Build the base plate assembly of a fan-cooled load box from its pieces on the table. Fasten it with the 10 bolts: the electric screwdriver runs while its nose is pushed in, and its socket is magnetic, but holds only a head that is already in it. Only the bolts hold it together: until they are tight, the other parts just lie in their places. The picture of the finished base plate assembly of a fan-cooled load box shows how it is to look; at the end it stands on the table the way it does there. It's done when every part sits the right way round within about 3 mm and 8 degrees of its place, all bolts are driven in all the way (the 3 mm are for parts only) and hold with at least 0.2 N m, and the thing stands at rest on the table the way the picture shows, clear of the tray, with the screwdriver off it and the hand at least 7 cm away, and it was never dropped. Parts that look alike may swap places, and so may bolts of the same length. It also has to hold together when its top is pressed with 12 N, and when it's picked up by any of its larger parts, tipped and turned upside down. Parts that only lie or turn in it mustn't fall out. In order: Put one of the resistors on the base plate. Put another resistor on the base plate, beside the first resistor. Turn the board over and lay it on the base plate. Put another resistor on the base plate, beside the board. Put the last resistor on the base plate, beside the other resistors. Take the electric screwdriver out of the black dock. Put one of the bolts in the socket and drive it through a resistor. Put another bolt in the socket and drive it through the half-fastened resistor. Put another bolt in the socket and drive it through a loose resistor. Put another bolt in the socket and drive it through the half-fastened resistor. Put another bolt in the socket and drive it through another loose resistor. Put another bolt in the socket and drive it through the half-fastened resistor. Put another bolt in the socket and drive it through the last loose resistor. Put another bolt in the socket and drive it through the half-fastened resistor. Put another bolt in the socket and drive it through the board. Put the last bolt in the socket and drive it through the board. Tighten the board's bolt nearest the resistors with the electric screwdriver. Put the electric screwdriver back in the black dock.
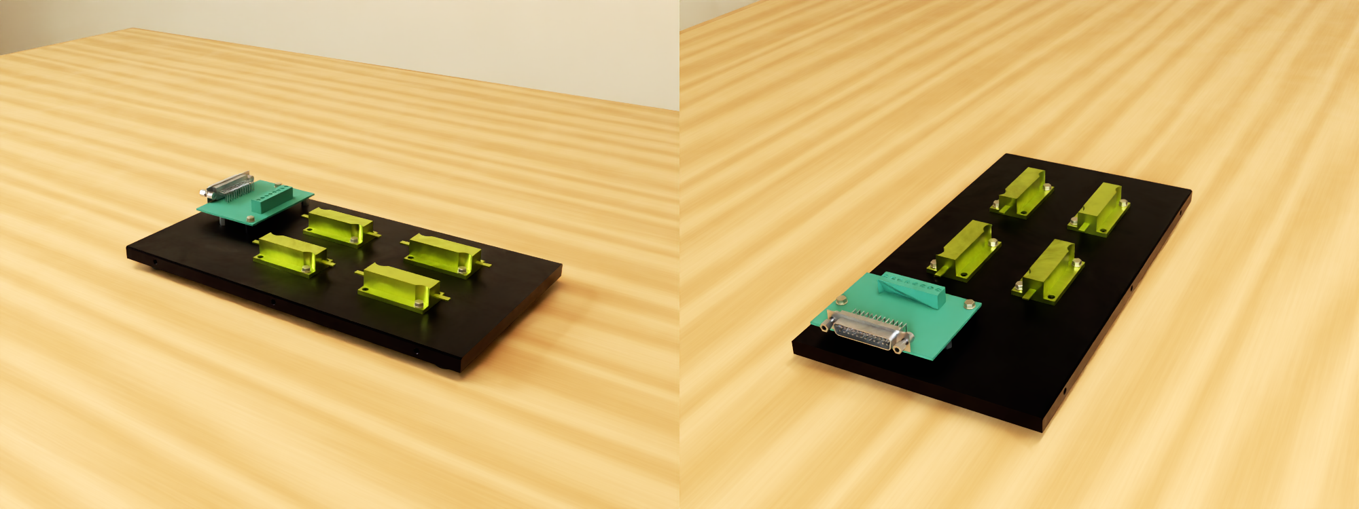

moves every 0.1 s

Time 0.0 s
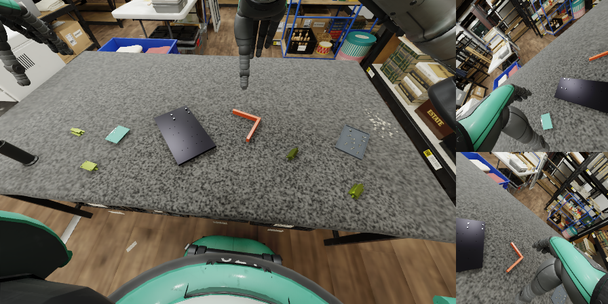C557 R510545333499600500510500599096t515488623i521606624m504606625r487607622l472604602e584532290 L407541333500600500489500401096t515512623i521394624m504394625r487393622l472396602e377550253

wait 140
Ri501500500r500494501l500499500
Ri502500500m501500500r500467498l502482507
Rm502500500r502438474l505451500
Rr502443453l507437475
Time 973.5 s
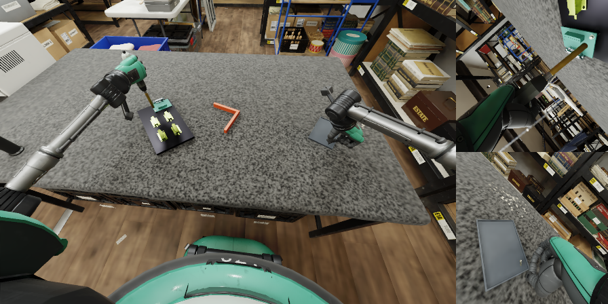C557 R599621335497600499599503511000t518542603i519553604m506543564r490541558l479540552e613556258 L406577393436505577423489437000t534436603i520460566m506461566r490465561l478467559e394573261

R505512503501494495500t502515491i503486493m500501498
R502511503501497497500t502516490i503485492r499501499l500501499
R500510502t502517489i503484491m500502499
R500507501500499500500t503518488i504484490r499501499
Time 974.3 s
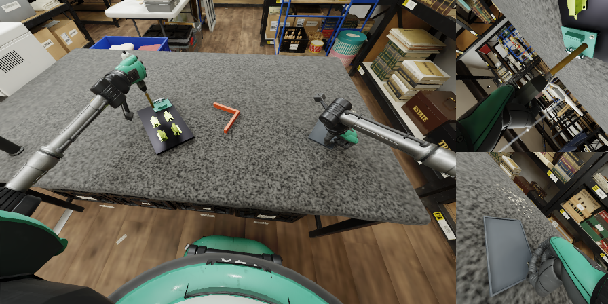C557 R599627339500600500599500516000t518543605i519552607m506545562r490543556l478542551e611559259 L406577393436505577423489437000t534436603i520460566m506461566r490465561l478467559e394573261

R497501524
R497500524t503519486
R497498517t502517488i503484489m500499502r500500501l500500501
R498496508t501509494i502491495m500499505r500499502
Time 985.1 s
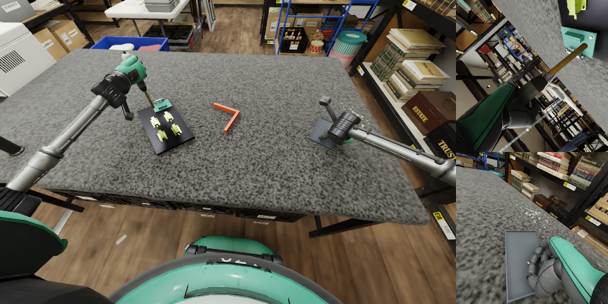C557 R598629349489595529594500535000t518540604i519554606m506544565r490542557l478541552e615559252 L406577394436505577423489437000t534436603i520460566m505461566r490465561l478467558e394573261

Re483548480
Ri500498500
Li501492492
hold
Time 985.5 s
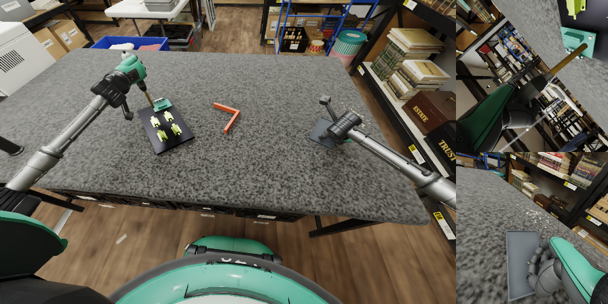C557 R598628348489595529594500535000t518540605i519553606m506544565r490542557l478541552e611570247 L406577393436505577423489437000t534436603i520460566m505461566r490465561l478467558e394573261

Rt500502499
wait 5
Lm501493493
R501501500
R501500500 Li501492492
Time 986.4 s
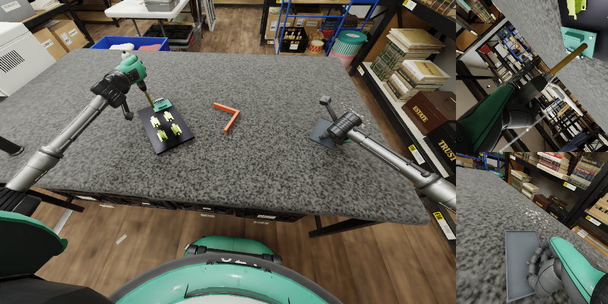C557 R598628349489595529594500535000t518540605i519553607m506544565r490542557l478541552e611570247 L406577393436505577423489437000t534436603i520460566m506461566r490465561l478467558e394573261

Lm500493493
R500499499
hold
R500497500
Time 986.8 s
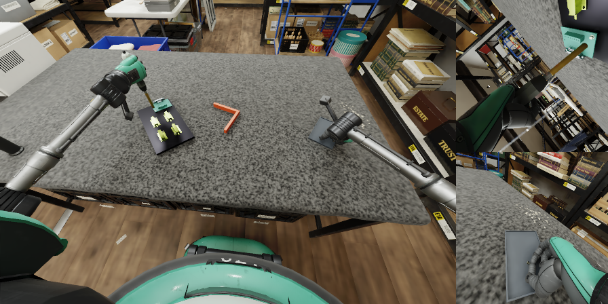C557 R598628348489595529594500535000t518540605i519553607m506544565r490542557l478541552e611570247 L406577393436505577423489437000t534436603i520460566m506461566r490465561l478467558e394573261

R500494501i501498499
R500491500 Lm499493493
R500490499
R500493499
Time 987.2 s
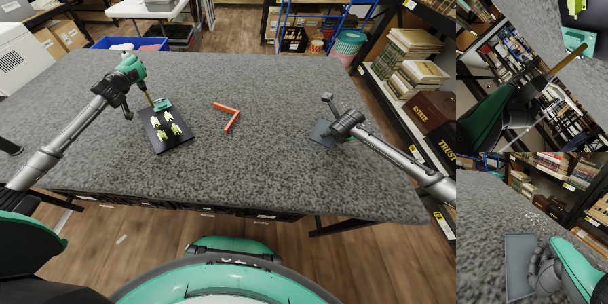C557 R598625348489595529594500535000t518540605i520553607m506544565r490542557l478541552e612569247 L406577393436505577423489437000t534436603i520460566m505461566r490465561l478467558e394573261

R500496500
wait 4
Lm500493493
hold
Li502492492
hold
hold
Li501492492
hold
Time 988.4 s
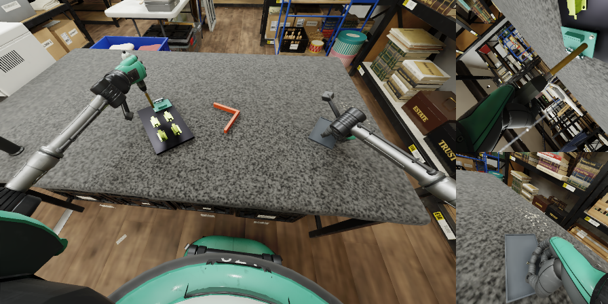C557 R598625348489595529594500535000t518540605i520553607m506544565r490542557l478541552e612569247 L406577393436505577423489437000t534436603i521460565m505461566r490465561l478467558e394573261

Rt500503499i500497498
R500497500500499500500m500500499r500501499 L504496498
R498494499501498500500l500500499 L509492497499502500500i500492492
R495488498502493501500m500501498 L517485495499503500500
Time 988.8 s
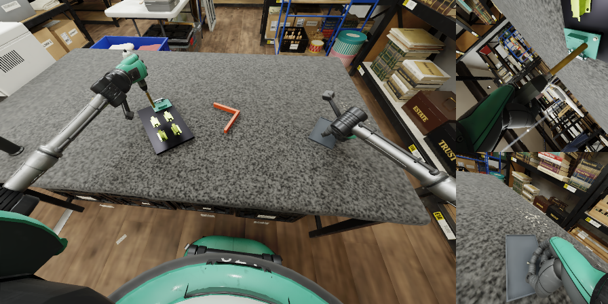C557 R597623348488595529593500537000t518540605i519553607m507544564r490543557l478541552e612569246 L409575393437505578422488438000t534436603i520460566m505461566r490465561l478467558e394572261

R492484497503488502500 L523479493500505499500
R488479498504481503500 L532473490500507499500
R484476498506475504500 L538471488500508499500
R481474499507470505500 L542470488500508500500
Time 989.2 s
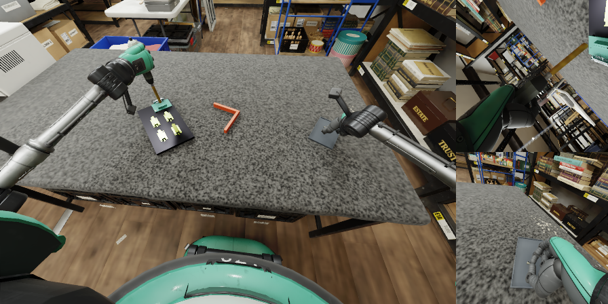C557 R591615348476592530579500562000t518540605i519553607m506545563r490543556l478541551e618564241 L422565389445505583417489446000t534436603i520460566m505461566r490465561l478467558e391568262

R479475500507468506500 L542472488499509500500
R478478500507466506500r500501499l500501499 L544473488499509500500
R477483500507466506500 L546475486499510499500
R478488500507466506500 L549477486500510499500
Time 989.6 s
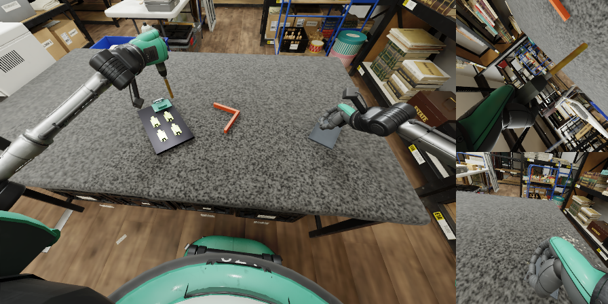C557 R581607347457587522543498590000t518540605i519553607m506545563r490543556l478542551e623557235 L441555384456506590411489457000t534436603i520460566m505461566r490465561l478467558e391565265

R479493501507467507500 L548478488500510499500
R479495501508468508500 L548479488499510499500
R479497501508471509500 L547478487499510500500
R477495501508476512500 L548479487500510500500
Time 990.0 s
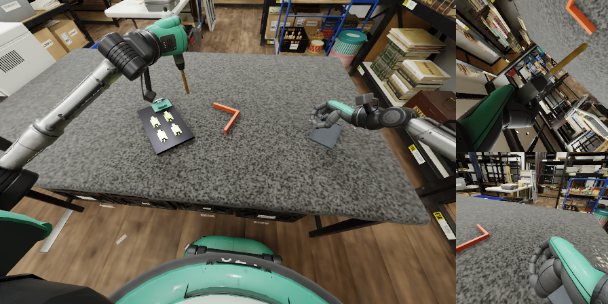C557 R572605347441580509502491600000t518540605i519553607m506545563r490544556l478542551e622556237 L460547380468506595406489469000t534436603i520460566m505461566r490465561l478467558e395564271

R475494500506483517500 L550481487500510499500
R475492499504491523500 L551485486499511499500
R476491499503499528500 L550489484499511500500
R476489497501504531500e486528492 L550492484500511500500i501492493
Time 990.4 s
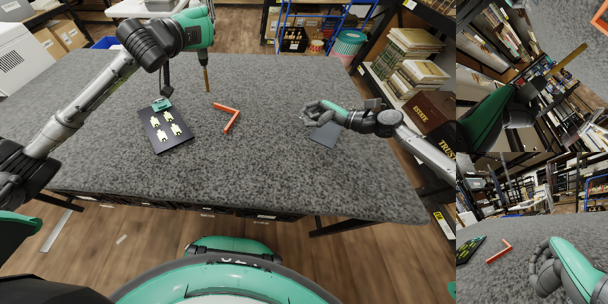C557 R561601347418557506497484599000t518541605i519553607m506545563r490544556l478542551e617566238 L481542374482506598402489483000t534436603i520460566m505461566r490465561l478467558e402565278

R475489496499506533500 L550492484500511500500
R474488497499507534500 L550493486499511499500
R473489498499507535500 L549496487499511499500
R472488499499507534500e460545487 L549497487500511500500
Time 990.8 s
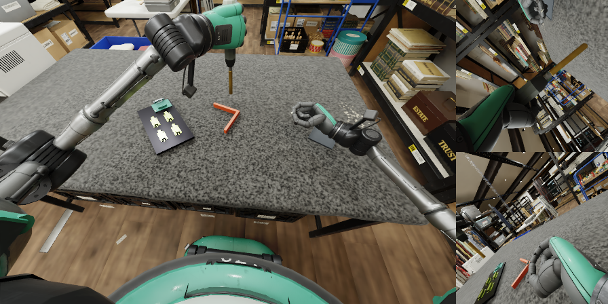C557 R550594346402514514512488598000t518541605i519553607m506545563r490544556l478542551e608580234 L502540369497506600401489498000t534436603i520460566m505461566r490465561l478467558e411566285

R472489499499506532500e452545488 L550496486500511500500
R469491499499504528500 L551495486499511500500
R467493500499501523500e454529498 L550496487499510499500
R468495502499498515500 L544502489499509500500
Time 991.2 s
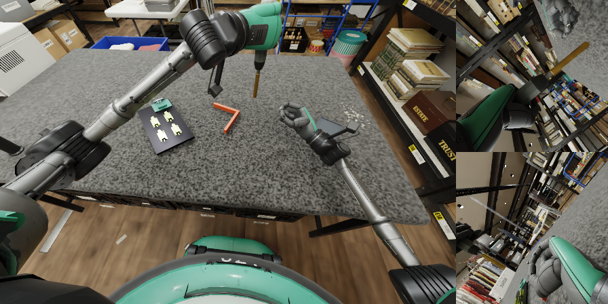C557 R538590346404479518519495598000t518541605i519553607m506545563r490544556l478542551e591594231 L523538364511506599401490511000t534436603i520460566m505461566r490465561l478467558e422565291

R471497503499496509500 L535508491500507500500i501492492
R476498503499495504500 L523512494500505500500
R482498502 L514513496499504500500
R490499501500498500500 L506511499499502500500
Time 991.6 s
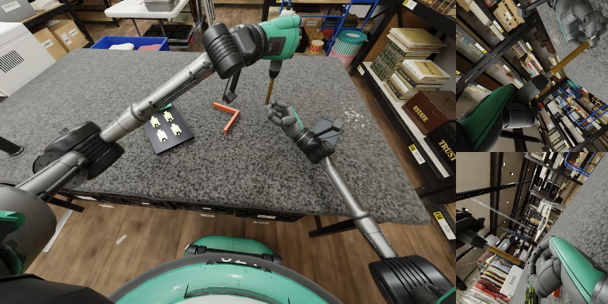C557 R530589347404474513515498599000t518541605i519553607m506545563r490544556l478542551e584597234 L532543362517506598402489518000t534436603i520460566m505461566r490465561l478467558e428567292

L503509499
L501505499
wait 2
R500499500
hold
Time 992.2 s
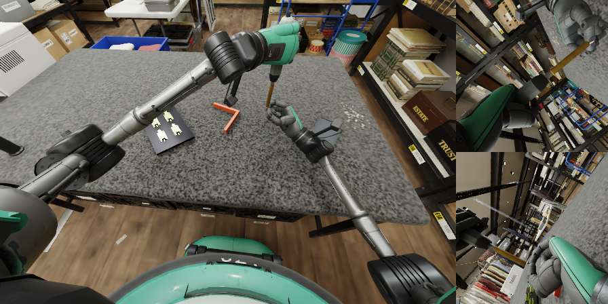C557 R529589348404474513514497599000t518541605i519553607m506545563r490544556l478542551e584597235 L532545362518506598402489518000t534436603i520460566m505461566r490465561l478467558e428568291

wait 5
Lm501493493
Rt501503499
hold
Lm500493493
Ll500494490
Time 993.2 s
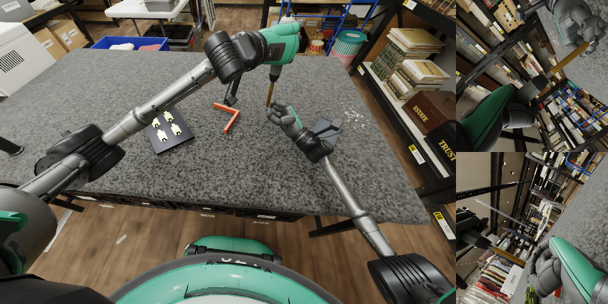C557 R529589348404474513514497599000t518541605i519553607m506545563r490544556l478542551e584597235 L532545362517506598402489518000t534436603i520460566m506461566r490465561l478467558e428568291

hold
Ri500496498
Lm499493493
hold
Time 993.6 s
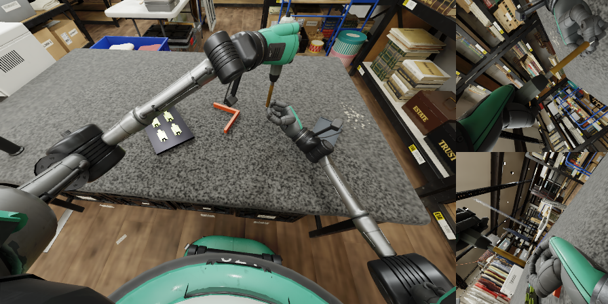C557 R529589348404474513514497599000t519541606i519553607m506545563r490544556l478542551e584597235 L532545362517506598402489518000t534436603i520460566m506461566r490465561l478467558e428568291

R499500498
R498501496
R498500496
R499498498
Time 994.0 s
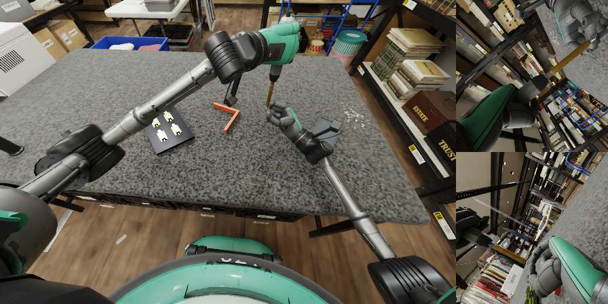C557 R529589347404474513514497599000t519541606i519553607m506545563r490544556l478542551e584597234 L532545362518506598402489518000t534436603i520460566m505461566r490465561l478467558e428568291

hold
R499498499 Ll501494490
Lr500493493
hold
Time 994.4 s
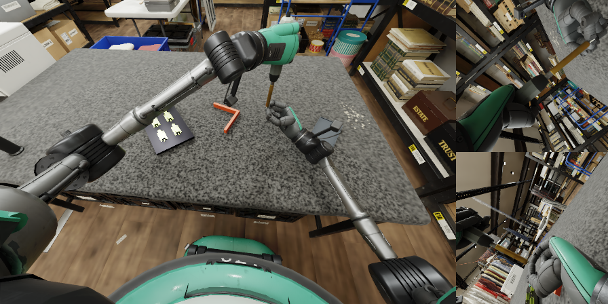C557 R529588346404474513514497599000t519541606i519553607m506545563r490544556l478542551e584597234 L532545362518506598402489518000t534436603i520460566m505461566r491465561l478467558e428568291

hold
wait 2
Rt500504498
R500499500 Lm500493493r499493493
R501498500
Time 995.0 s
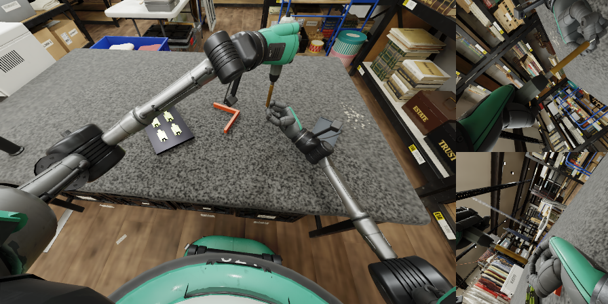C557 R529588346404474513514497599000t518541606i519553607m506545563r490544556l478542551e584597234 L532545362518506598402489518000t534436603i520460566m505461566r491465561l478467558e428568291

hold
hold
hold
hold
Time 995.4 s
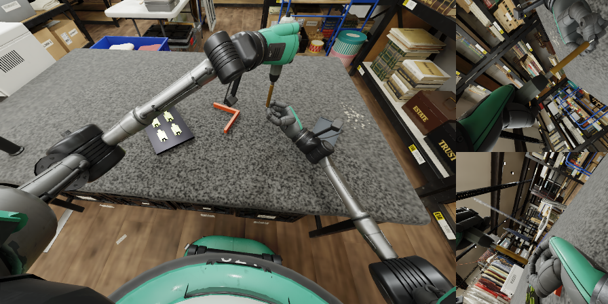C557 R529588347404474513514497599000t518541606i519553607m506545563r490544556l478542551e584597234 L532545362517506598402489518000t534436603i520460566m505461566r491465561l478467558e428568291

Li500493492
hold
Lr499493493
R500499500
